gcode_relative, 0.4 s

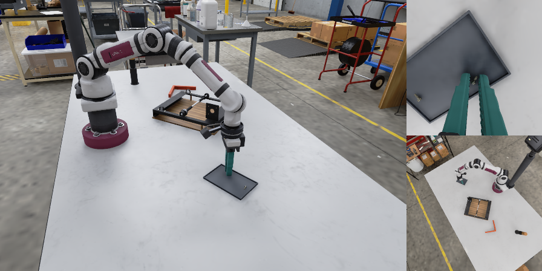R 370 -360 16, 0 0 -100, 20 98 0, 12. Camera 53 -998 575, 29 81 -52, 94 -33 1

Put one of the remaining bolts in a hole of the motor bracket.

G91 G1 X0.0 Y0.0 Z0.0 A0.0 B0.0 C0.0 S4.4
